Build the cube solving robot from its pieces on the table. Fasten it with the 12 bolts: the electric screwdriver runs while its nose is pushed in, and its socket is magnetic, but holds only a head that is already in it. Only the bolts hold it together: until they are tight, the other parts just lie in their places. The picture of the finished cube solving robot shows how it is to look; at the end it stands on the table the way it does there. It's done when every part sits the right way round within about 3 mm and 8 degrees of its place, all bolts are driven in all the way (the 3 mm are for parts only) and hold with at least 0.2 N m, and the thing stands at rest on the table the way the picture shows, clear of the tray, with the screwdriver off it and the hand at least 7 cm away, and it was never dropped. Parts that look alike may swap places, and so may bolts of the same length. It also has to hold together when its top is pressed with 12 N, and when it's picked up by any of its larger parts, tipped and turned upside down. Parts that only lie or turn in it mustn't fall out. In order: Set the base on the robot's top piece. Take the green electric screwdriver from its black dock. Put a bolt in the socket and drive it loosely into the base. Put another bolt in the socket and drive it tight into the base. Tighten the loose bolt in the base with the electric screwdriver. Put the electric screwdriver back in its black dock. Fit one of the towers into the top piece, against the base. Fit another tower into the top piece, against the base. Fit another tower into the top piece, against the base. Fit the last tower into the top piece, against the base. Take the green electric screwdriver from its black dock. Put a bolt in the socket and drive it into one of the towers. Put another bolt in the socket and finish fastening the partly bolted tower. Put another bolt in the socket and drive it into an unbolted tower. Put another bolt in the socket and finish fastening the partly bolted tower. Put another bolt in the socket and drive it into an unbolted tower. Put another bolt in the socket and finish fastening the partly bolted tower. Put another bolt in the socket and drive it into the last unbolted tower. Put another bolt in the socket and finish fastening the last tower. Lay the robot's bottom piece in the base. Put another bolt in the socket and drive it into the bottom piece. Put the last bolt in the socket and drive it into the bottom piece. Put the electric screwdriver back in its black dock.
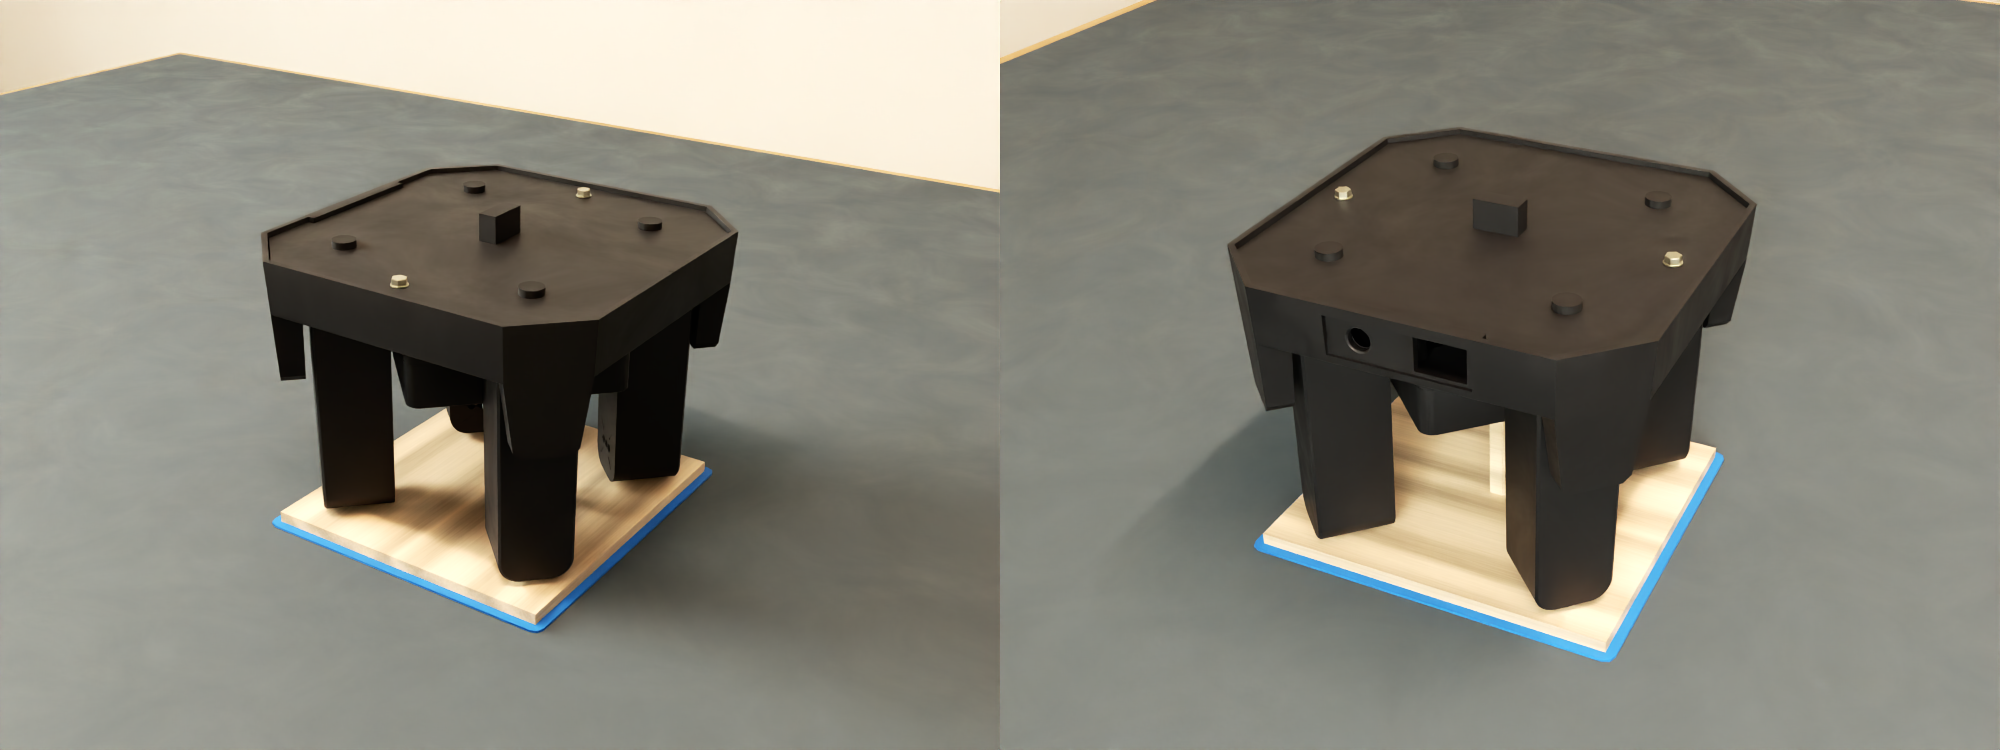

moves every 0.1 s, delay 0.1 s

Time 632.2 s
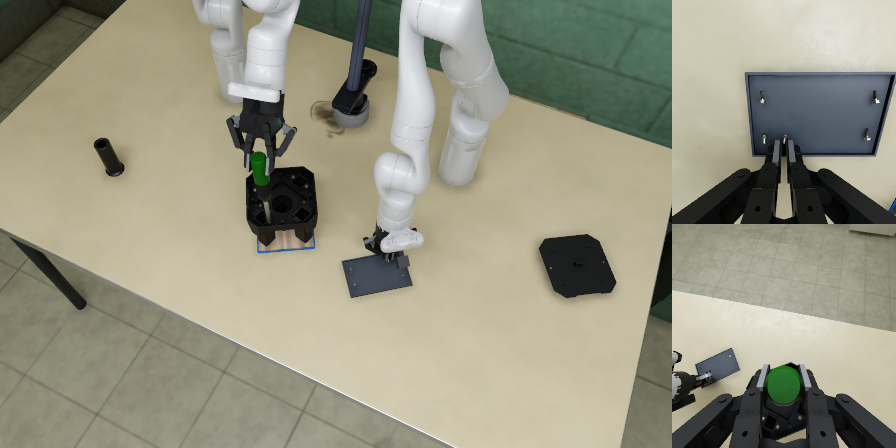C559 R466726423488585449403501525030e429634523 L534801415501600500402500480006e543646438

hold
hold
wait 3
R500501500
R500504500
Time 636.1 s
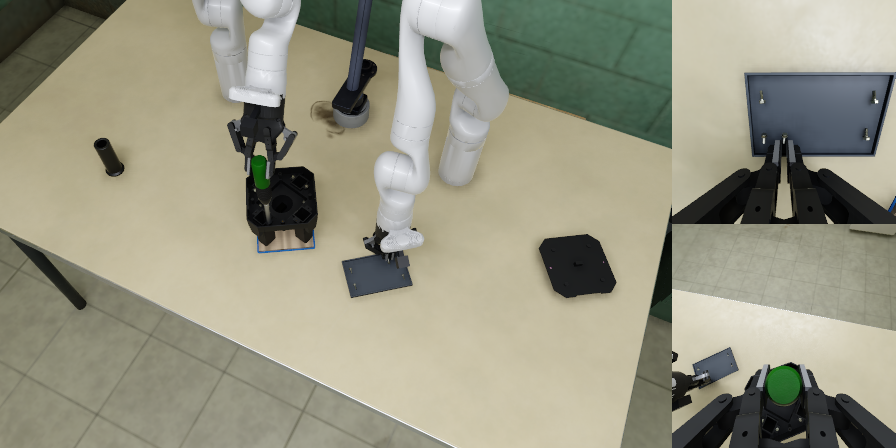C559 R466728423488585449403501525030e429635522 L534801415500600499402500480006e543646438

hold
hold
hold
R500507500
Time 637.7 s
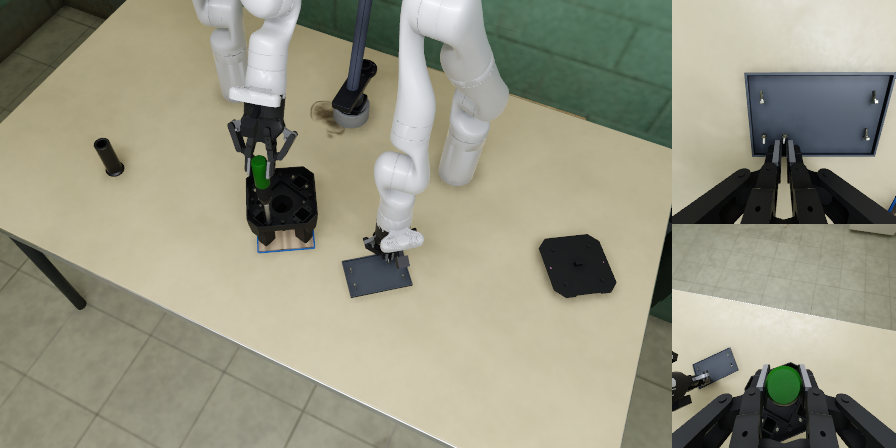C559 R466728423487585449403501525030e431634523 L534801415500600499402500480006e543646438

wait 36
R499507500
R499505500 L500501500
R499504501 L500502500
R500502501 L500502500
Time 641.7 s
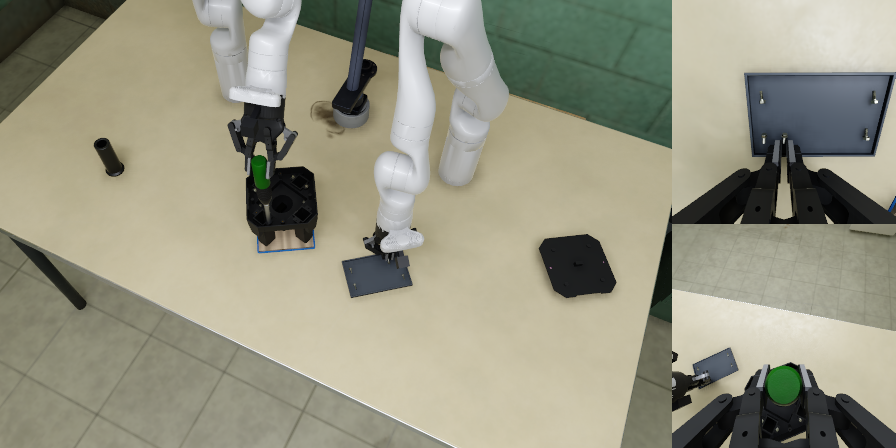C559 R466728423488585449403501525030e431634523 L534801415500600499402500480006e543647438

R500499500 L500502500
R500494500 L499503500
R500492500 L499503500
hold
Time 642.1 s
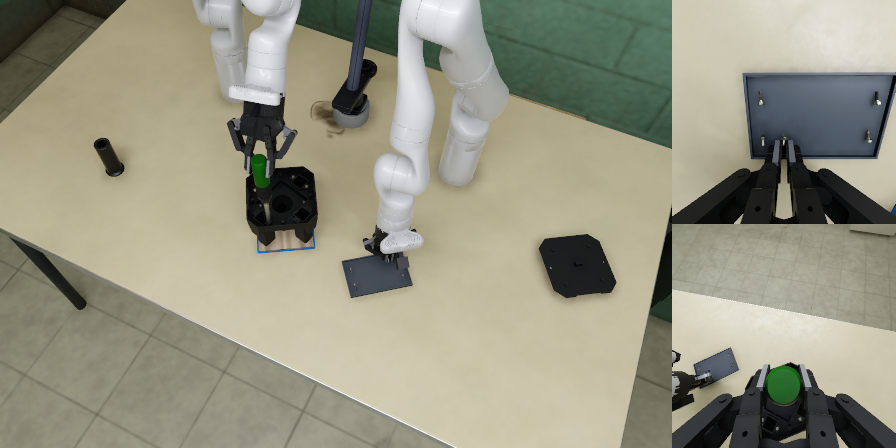C559 R466726423488585449403501525030e430634524 L534802415500600499402500480006e542647437

R500494500
hold
R500499500
hold
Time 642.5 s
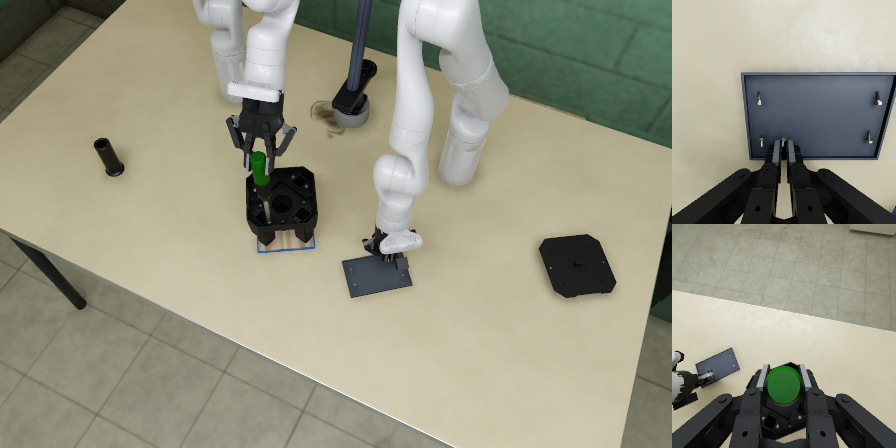C559 R466725423488585449403501525030e430634524 L534802415500600499402500480006e542647437

L500501500500500500495
hold
hold
hold
hold
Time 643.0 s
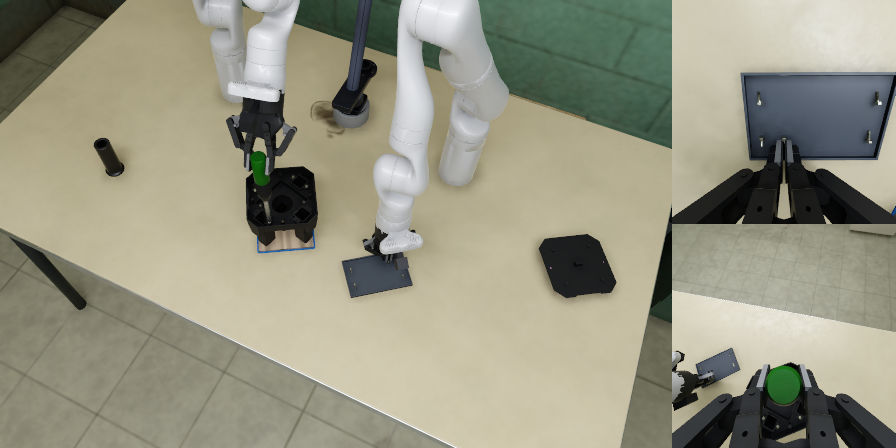C559 R466725423488585449403501525030e430634524 L534802415500600499402500480002e542647437

hold
hold
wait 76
R500498500 L501500500
R501495500 L501497500
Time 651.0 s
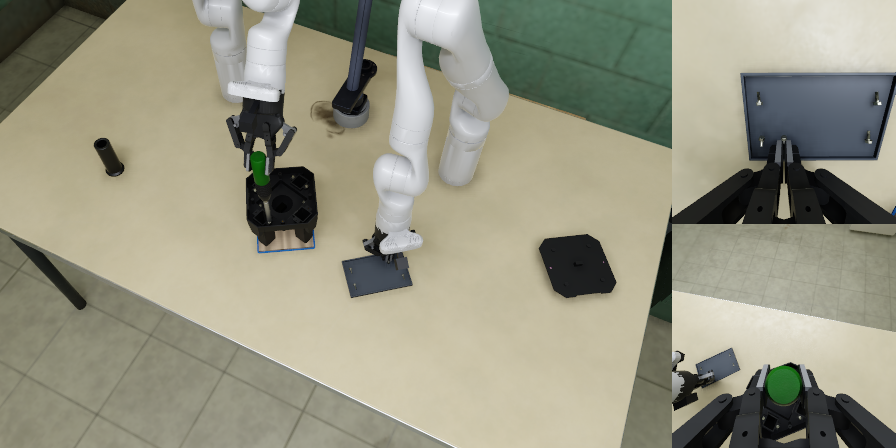C559 R466725423488585449403501525030e430634524 L534802415500600499402500480002e542647437

R505490498 L500494500
R513483495 L497489498500501501500
R522479493 L494486494501502501500
R531479490 L492486490502505503500
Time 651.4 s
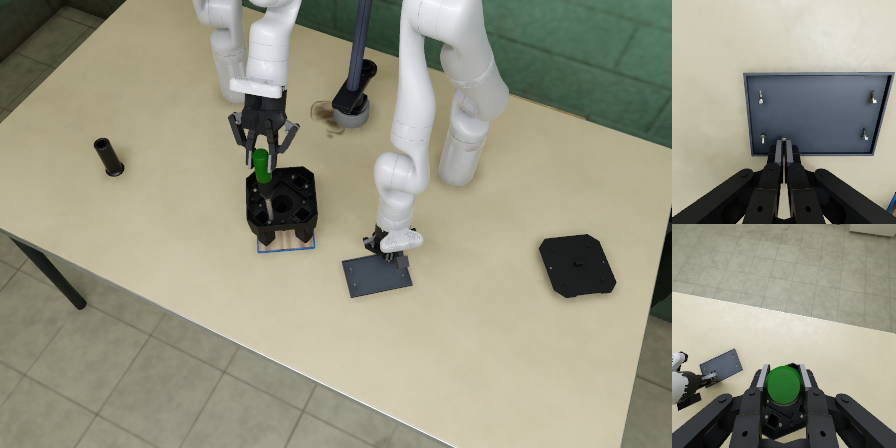C559 R470720422488585449403501525030e432635522 L533799414499600499402499481002e545645440

R538483487499501500500 L490489490502509505500
R543491485 L489492490503513507500
R543498484499501500500 L489495491503516509500
R539505486500501500500 L490496492503517511500
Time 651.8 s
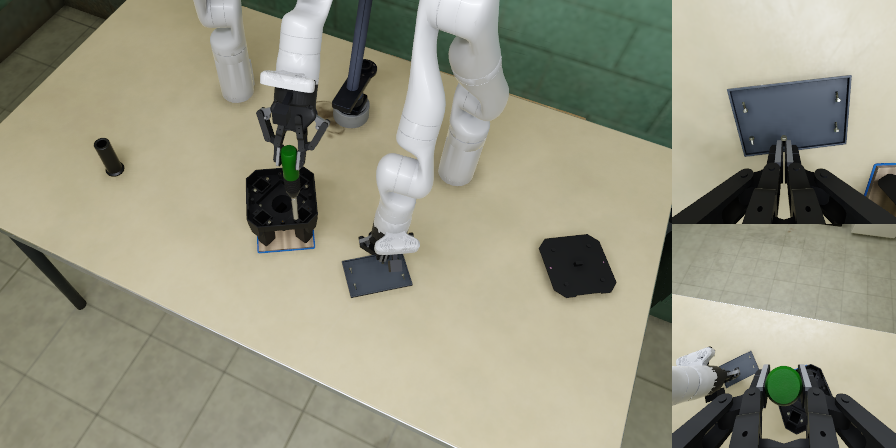C559 R486714416488585449404502526030e440640508 L529795410492600504400492496002e554644435

R532507489 L491497493503517512500e538505471
R522508492499500500500 L491497492502517512500
R513507495 L491496492501518513500e541509471
L490496493501518514500
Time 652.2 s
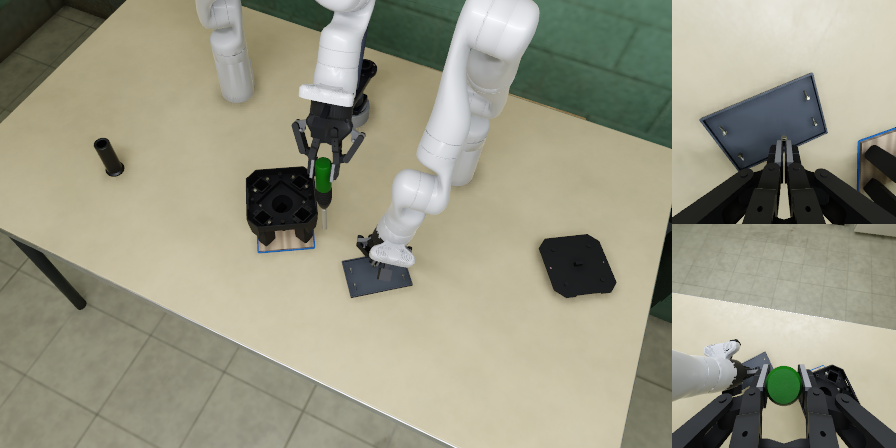C559 R498718412487585449404501527030e448644501 L525793407478597510405476521002e569646424

L489496493500518514500
L488496493499519515500
L488496492499520516500
L487496493498520517500
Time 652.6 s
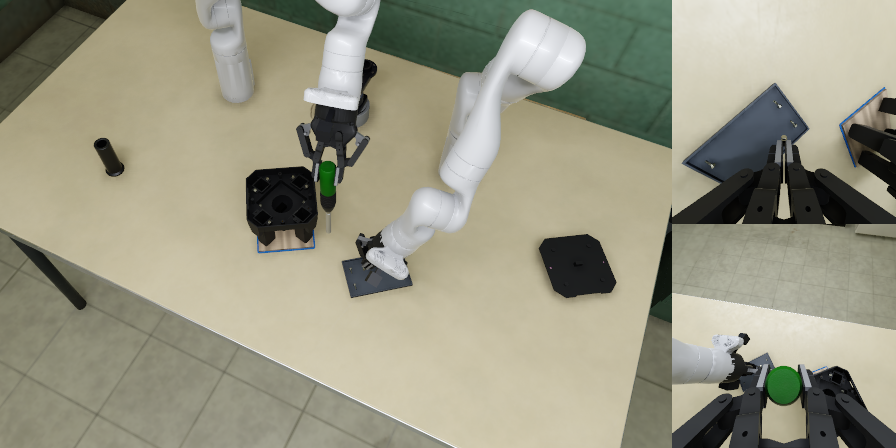C559 R499718412487585449404502527030e448644501 L520791404463591518422459547002e585653413

R500499500 L487495493497520519500
L486495493495519520500
L487495492494519520500
L486495493493519521500
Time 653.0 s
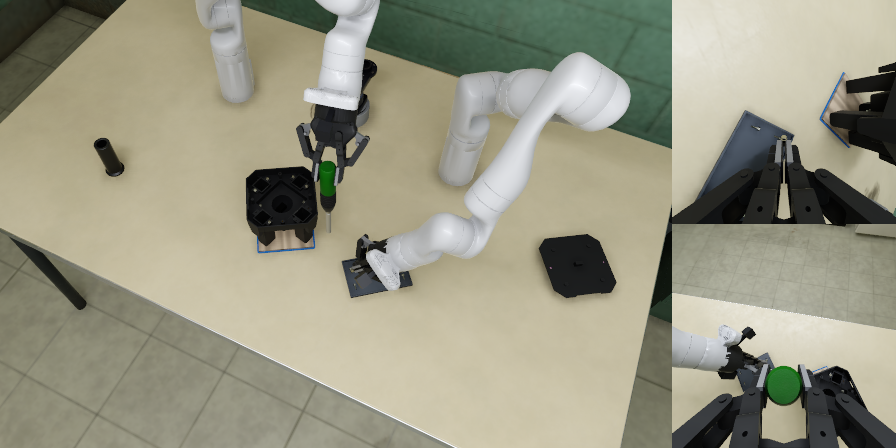C559 R499718411487585449404502527030e448644501 L514789401447580526452446569002e602665402

L486494492492518522500
L485493494491518523500
L485492494490517523500
L485491496489516523500
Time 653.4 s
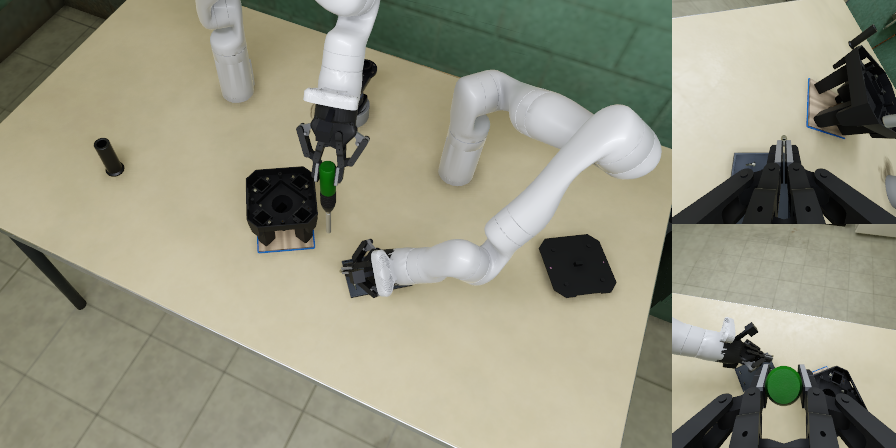C559 R499718411487585449404502527030e448644501 L508786398431565533492448585002e619686393

L485490499489515524500
L487490503488513525500
L490490506487512525500
L494490511486510524500
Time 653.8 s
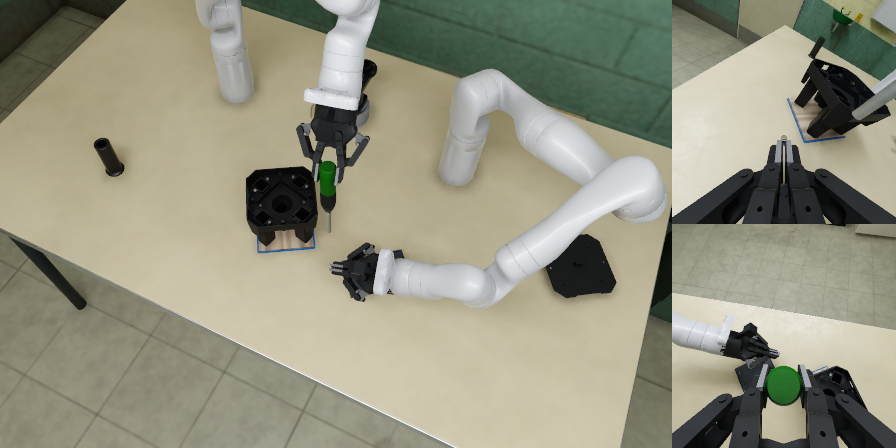C559 R499718411487585449404502527030e448644501 L503782398420545539527468591002e632710389

L498490517487509522500
L502490522490506518500
L504490523493504514500
L503491521496502508500
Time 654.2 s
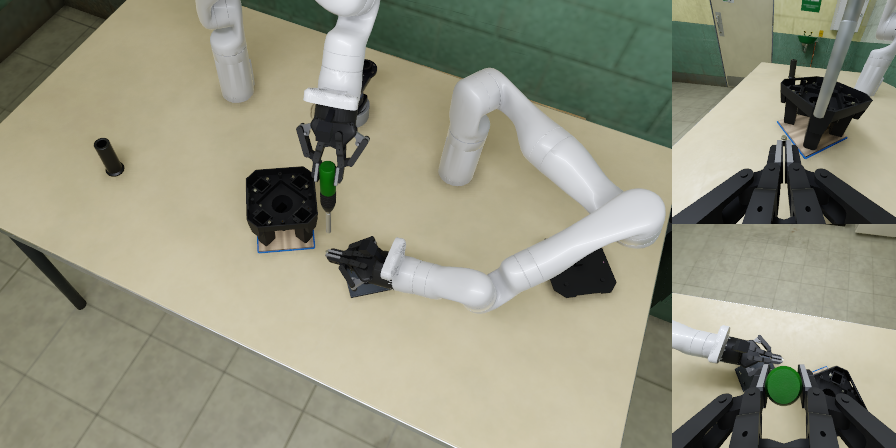C559 R499718411487585449404502527030e448644501 L502777405414527543543495590002e642729392

L501493516498501503500
L500495510500501501500
L499498504
L498499501
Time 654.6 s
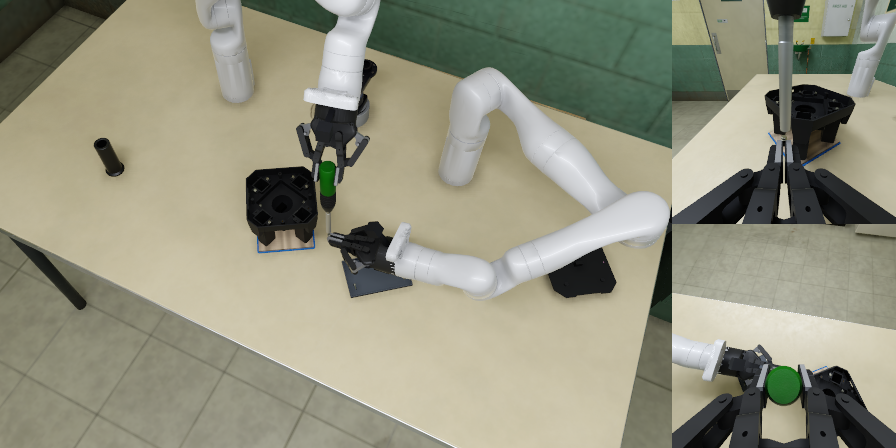C559 R499718411487585449404502527030e448644501 L502775411413523543544499590002e644731393

hold
L500499500
hold
hold
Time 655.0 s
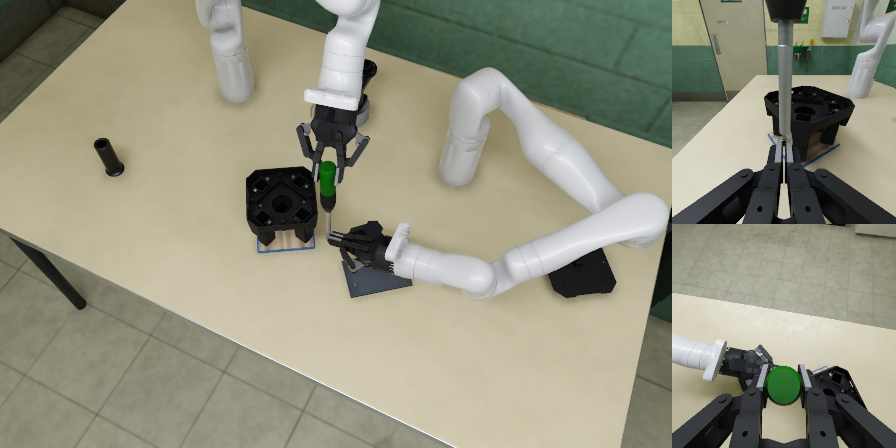C559 R499718411487585449404502527030e448644501 L502774411413523544545499589002e644731393

hold
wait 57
L500499500500500501500
L500498500501500502500
L500498500501500502500
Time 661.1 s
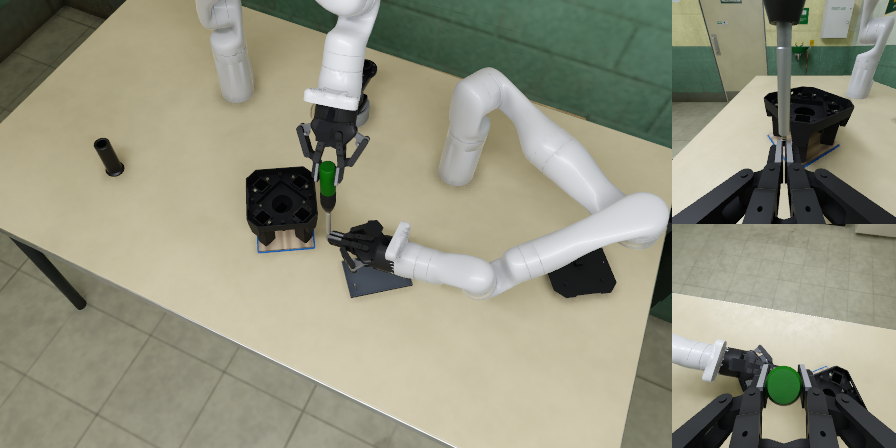C559 R499718411487585449404502527030e448644501 L502774411413521544545499589002e644732393

L500497500501500502500
L500496500
L500497500
L500497500
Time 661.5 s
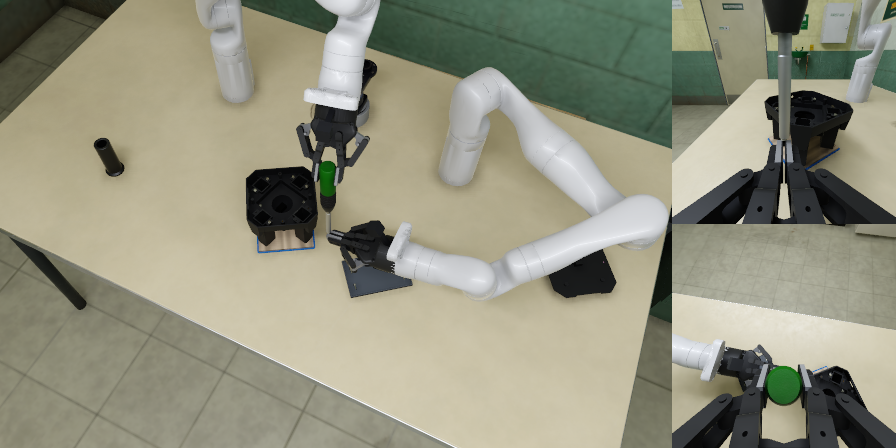C559 R499718411487585449404502527030e448644501 L502773411412520544545499590002e645733393

hold
hold
hold
hold
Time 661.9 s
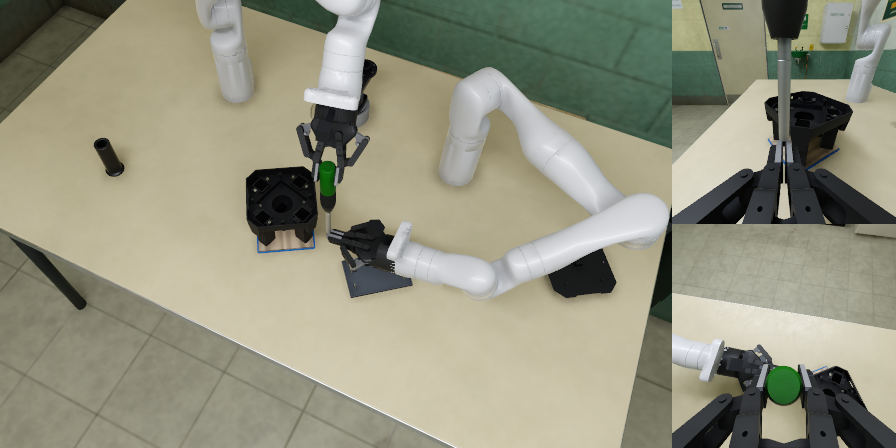C559 R499718411487585449404501527030e448644501 L502772411412520544545499589002e645733393

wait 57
L500500500500500500514
L500500500500500500504
hold
hold
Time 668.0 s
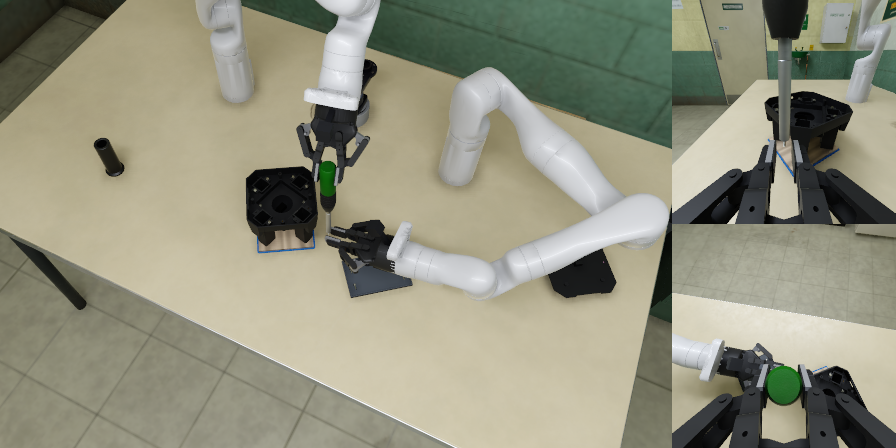C559 R499718411487585449404502527030e448644501 L502772411412520544545499589010e645733393

hold
L503501499
L506502497499500500500
L511504494497500498500
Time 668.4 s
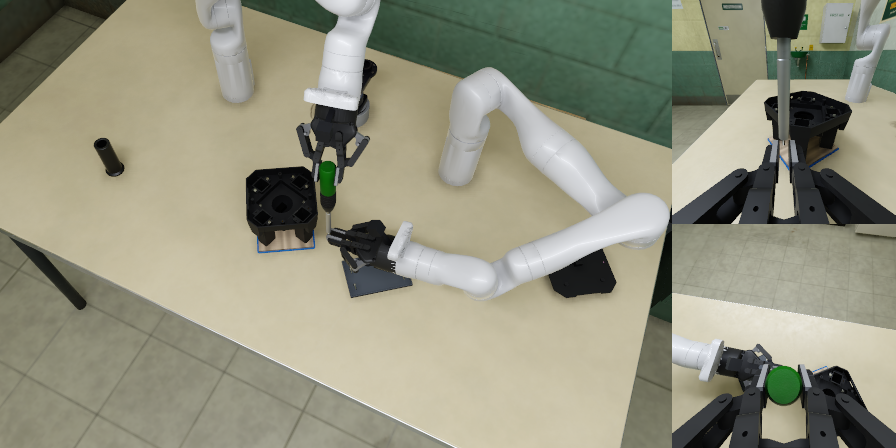C559 R499718411487585449404502527030e448644501 L503773411412520544545500590010e646733394

L514505493494501496500
R497495501 L515508491488503493500
R493491503 L512511492482505489500
R484485507 L508513495477507485500
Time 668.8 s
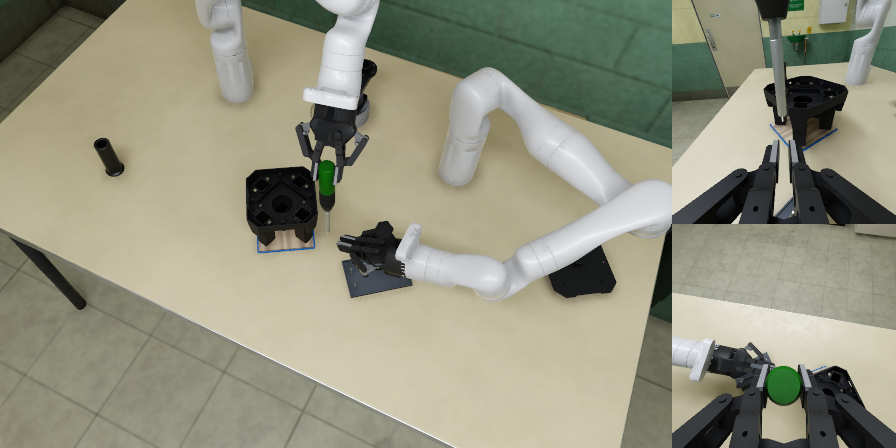C559 R497716412487585449404501527030e447644502 L509776407417536542549510587010e645719395

R475484512 L505514497474509483500
R466485516500499500500 L503514498473510482500
R460489519 L503514498474511481500
R456494520 L503514500476513480500
